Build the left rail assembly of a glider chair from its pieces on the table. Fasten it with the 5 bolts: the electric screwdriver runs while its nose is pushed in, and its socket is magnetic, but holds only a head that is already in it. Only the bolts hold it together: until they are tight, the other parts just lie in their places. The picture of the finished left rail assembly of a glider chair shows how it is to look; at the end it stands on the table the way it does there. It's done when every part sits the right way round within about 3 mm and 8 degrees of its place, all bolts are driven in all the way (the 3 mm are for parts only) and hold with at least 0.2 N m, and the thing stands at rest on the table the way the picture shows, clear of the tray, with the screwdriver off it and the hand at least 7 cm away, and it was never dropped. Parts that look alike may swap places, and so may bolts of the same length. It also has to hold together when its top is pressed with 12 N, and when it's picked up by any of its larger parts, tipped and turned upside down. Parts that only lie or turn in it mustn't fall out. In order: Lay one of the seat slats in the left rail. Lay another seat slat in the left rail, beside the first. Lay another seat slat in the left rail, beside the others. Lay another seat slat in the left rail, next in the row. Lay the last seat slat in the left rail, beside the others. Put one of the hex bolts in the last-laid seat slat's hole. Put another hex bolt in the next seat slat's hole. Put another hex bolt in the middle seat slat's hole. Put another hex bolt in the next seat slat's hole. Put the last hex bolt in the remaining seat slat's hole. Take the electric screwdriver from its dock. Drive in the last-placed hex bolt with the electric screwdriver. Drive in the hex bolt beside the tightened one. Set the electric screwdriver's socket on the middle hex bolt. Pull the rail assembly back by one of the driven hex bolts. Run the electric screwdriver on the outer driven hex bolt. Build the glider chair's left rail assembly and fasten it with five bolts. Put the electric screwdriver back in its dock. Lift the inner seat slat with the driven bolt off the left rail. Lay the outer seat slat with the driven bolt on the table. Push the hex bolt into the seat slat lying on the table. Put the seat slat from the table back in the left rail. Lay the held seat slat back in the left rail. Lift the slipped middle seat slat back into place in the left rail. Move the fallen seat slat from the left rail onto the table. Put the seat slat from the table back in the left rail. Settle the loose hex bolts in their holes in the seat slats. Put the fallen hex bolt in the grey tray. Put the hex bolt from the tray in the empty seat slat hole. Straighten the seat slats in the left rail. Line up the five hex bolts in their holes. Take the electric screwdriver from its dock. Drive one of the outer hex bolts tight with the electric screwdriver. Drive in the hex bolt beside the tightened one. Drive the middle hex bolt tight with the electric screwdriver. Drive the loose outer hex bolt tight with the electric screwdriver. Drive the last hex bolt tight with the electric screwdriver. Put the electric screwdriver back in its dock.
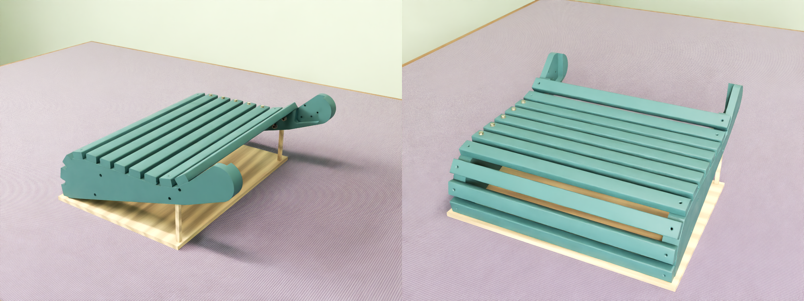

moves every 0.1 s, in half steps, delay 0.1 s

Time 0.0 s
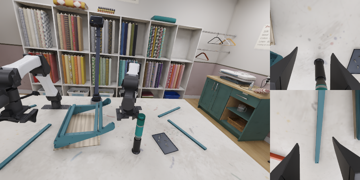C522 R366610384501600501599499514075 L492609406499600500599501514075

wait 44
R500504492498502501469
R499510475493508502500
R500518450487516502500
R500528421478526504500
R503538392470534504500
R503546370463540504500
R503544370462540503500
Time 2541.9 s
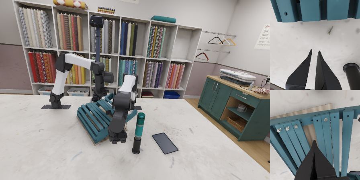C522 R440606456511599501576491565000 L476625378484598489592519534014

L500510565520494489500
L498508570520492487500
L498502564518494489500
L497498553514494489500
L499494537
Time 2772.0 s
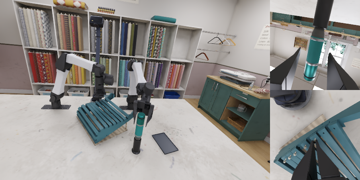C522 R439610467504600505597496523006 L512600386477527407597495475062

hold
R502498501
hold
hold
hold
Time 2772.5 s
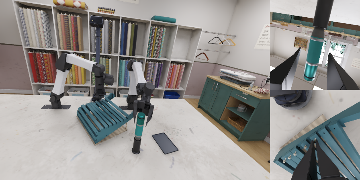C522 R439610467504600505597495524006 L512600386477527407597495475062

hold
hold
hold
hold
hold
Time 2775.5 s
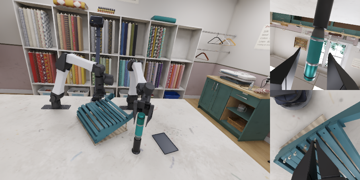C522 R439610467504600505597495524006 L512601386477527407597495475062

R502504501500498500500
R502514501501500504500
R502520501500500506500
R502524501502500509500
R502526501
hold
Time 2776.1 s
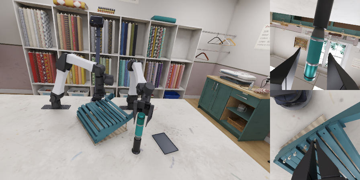C522 R439611467503600505597496524006 L512601386477527407597495475062

hold
hold
hold
hold
hold
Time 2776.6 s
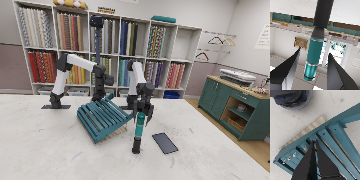C522 R439611467502600505597497524006 L512601386477527407597495475062

hold
hold
hold
hold
hold
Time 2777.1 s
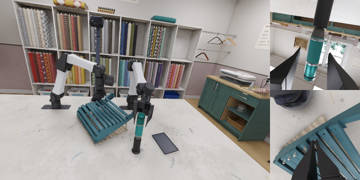C522 R439611467502600505597497524006 L512601386477527407597495475062

hold
hold
hold
hold
hold
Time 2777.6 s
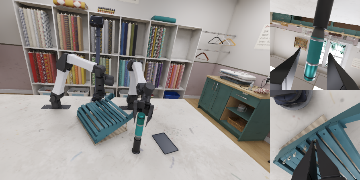C522 R439611467502600505597497524006 L512601386477527407597495475062

hold
hold
hold
hold
hold
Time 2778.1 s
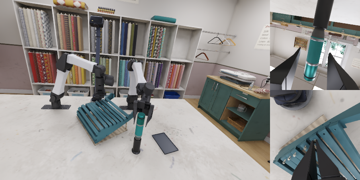C522 R439611467502600505597497524006 L512601386477527407597495475062

hold
hold
hold
hold
hold
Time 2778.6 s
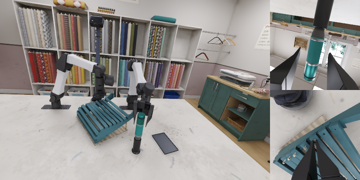C522 R439611467502600505597497524006 L512601386477527407597495475062

hold
hold
hold
hold
hold
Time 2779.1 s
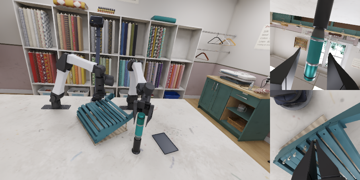C522 R439611467502600505597497524006 L512601386477527407597495475062

hold
hold
hold
R501516498501500504515
R502508501501500502506
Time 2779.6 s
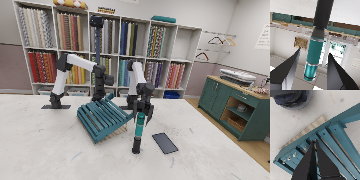C522 R439611467502600505597497524006 L512601386477527407597495475062

R502500501500500500500
R502494501501500498500
R502492501
R502480501500500494500
R502464501498500487500
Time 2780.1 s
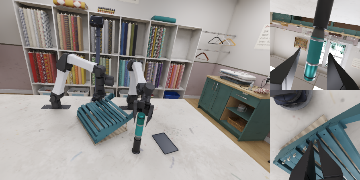C522 R439611467502600505597497524012 L512601386477527407597495475062

R501446502497500480500
R499428502495500474500
R497428503
R497442503
R498464501498500487500
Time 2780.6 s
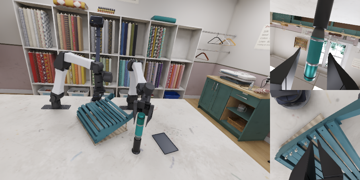C522 R439605467510599504597490524012 L512601386477527407597495475062

hold
R499490502
hold
hold
hold
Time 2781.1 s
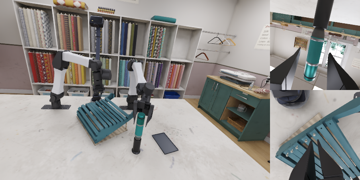C522 R439603467512599504596487524012 L512601386477527407597495475062

hold
hold
hold
hold
hold
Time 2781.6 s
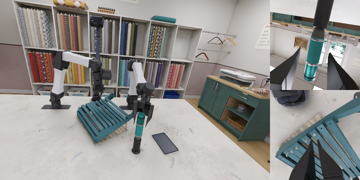C522 R439603467512599504596487524012 L512601386477527407597495475062

hold
hold
hold
hold
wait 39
R497490497501502496504
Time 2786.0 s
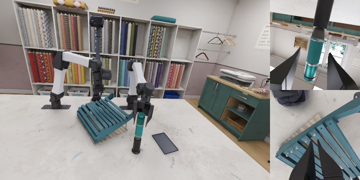C522 R439603467512599504596487524012 L512601386477527407597495475062

R489488488504508495500
R479488479506514493500
R468490474506518493500
R465504471507520498500
R475526478508518507500
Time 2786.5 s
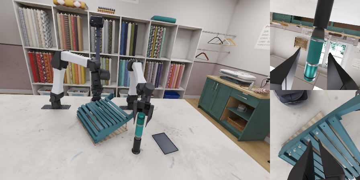C522 R436603465512599504597487520016 L512601386477527407597495475062

R489542488509512513500
R499544496509508513500
R504538501
R504534501505504510500
hold
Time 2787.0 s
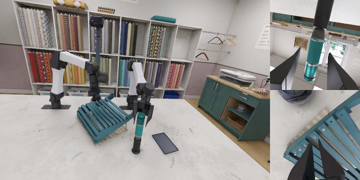C522 R434606462508600506599491514016 L512601386477527407597495475062

R502516501
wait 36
R502514501503502505500
R502518501502500507500
R502522501
R502526501503500509500
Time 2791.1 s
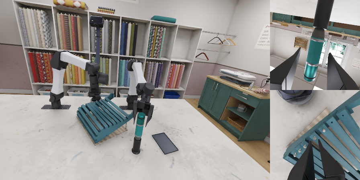C522 R434607462507600506599493514016 L511601386477527407597495475062

R502528501503500509500
R502530499503500509500
R502528499503500509500
hold
hold
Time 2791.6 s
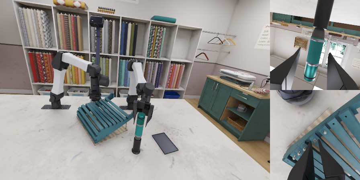C522 R434610463503600507599496514016 L511601386477527407597495475062

hold
hold
R502508499501500502484
hold
hold
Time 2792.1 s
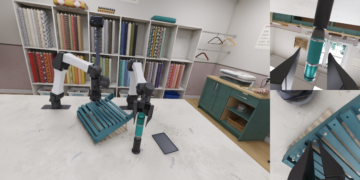C522 R434611463501600507599498514009 L511601386477527407597495475062

hold
hold
hold
hold
hold
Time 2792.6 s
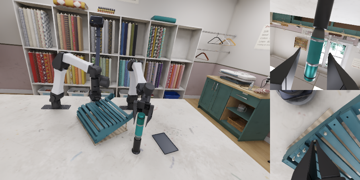C522 R434611463501600507599498514006 L511601386477527407597495475062

hold
hold
hold
hold
hold
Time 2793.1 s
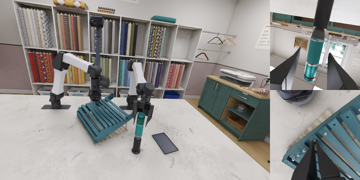C522 R434611463501600507599498514006 L511601386477527407597495475062

hold
hold
hold
hold
hold
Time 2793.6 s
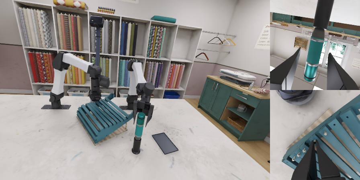C522 R434611463501600507599498514006 L511601386477527407597495475062

hold
hold
hold
hold
hold
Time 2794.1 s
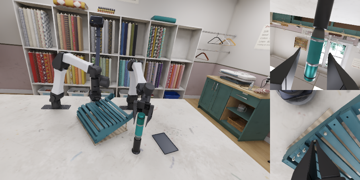C522 R434611463501600507599498514006 L511601386477527407597495475062

hold
hold
hold
hold
hold
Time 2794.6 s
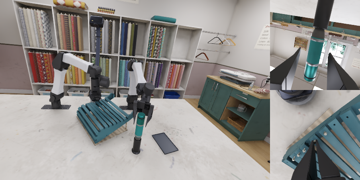C522 R434611462501600507599498514006 L511601386477527407597495475062

hold
hold
hold
hold
hold
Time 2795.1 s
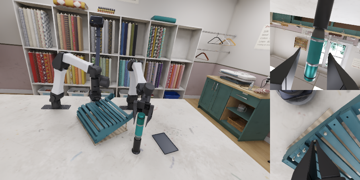C522 R434611462501600507599498514006 L511601386477527407597495474062

hold
hold
hold
hold
hold
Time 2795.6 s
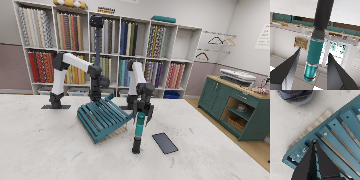C522 R434611462501600507599498514006 L511601386477527407597495474062

hold
hold
hold
hold
hold
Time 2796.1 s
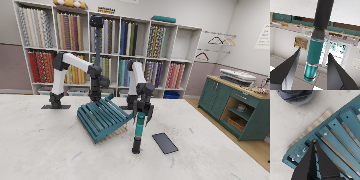C522 R434611462501600507599498514006 L511601386477527407597495474062

R502498499501500498500
R502486499500500494500
R502480501498500491500
R502476501
hold
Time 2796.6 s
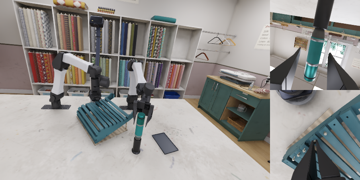C522 R434611462502600507599497514006 L511601386477527407597495474062

R502476501498500491500
hold
hold
hold
hold
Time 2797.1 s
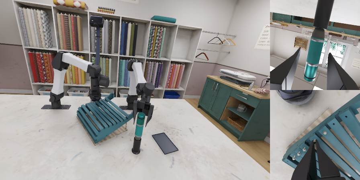C522 R434610463503600507599496514006 L511601386477527407597495474062

hold
hold
hold
hold
hold
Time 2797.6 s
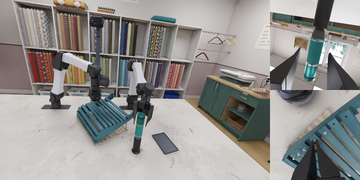C522 R434610463503600507599496514006 L511601386477527407597495474062

hold
hold
hold
hold
hold
hold
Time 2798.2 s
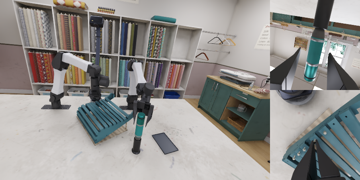C522 R434610463503600507599496514006 L511601386477527407597495474062

hold
hold
hold
hold
hold
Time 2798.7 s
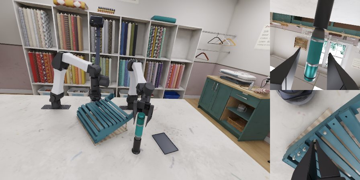C522 R434610463503600507599496514006 L511601386477527407597495474062

hold
hold
hold
hold
hold
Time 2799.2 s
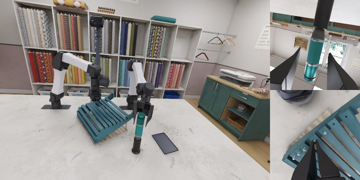C522 R434610463503600507599496514006 L511601386477527407597495474062

hold
hold
hold
hold
hold
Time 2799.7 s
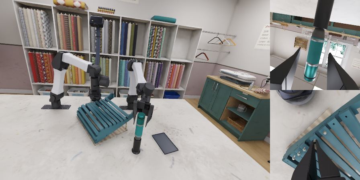C522 R434610463503600507599496514006 L511601386477527407597495474062

hold
hold
hold
hold
hold
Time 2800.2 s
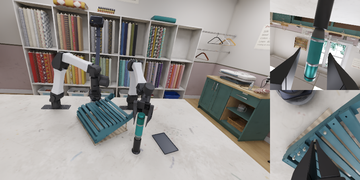C522 R434610463503600507599496514006 L511601386477527407597495474062

hold
R504488501499502496500
R507492504503504497500
R508494507504508499500
hold
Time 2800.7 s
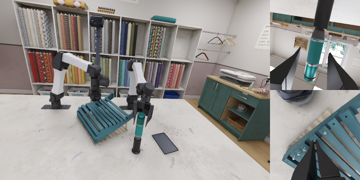C522 R434610463503600507599496514006 L511601386477527407597495474062

R508494507505510497500
R508494507
hold
hold
hold
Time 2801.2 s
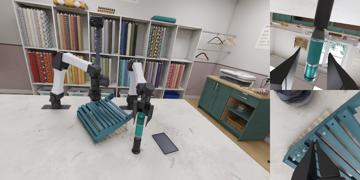C522 R434610463503600508599496512006 L511601386477527407597495474062

hold
hold
hold
hold
hold
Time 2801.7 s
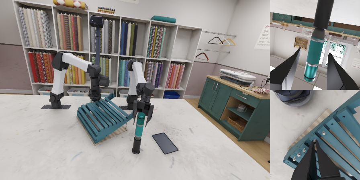C522 R434610463503600508599496511006 L511601386477527407597495474062

hold
hold
hold
hold
hold
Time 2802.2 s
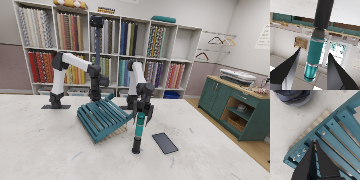C522 R434610463503600508599496511006 L511601386477527407597495474062

hold
hold
hold
hold
hold
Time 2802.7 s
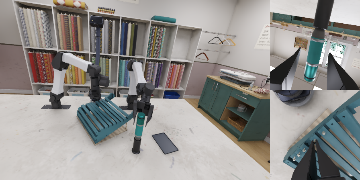C522 R434610463503600508599496511006 L511601386477527407597495474062

hold
hold
hold
hold
hold
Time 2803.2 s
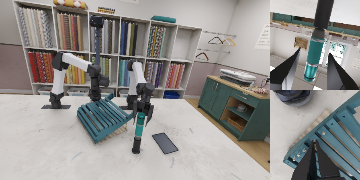C522 R434610463503600508599496511006 L511601386477527407597495474062

hold
hold
hold
hold
hold
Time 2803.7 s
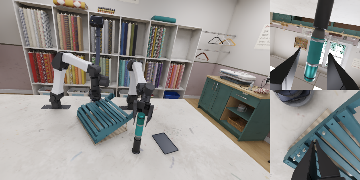C522 R434610463503600508599496511006 L511601386477527407597495474062

hold
hold
hold
hold
hold
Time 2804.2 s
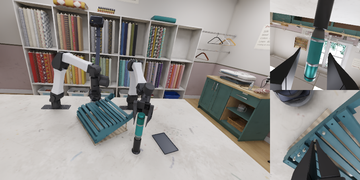C522 R434610463503600508599496511006 L511601386477527407597495474062

hold
hold
hold
hold
hold
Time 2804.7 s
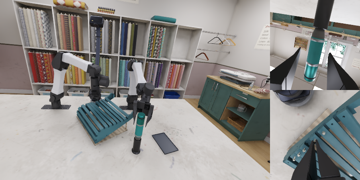C522 R434610463503600508599496511006 L511601386477527407597495474062

hold
hold
R505498504502502499500
R506506502503502503500
R504516501503500505500
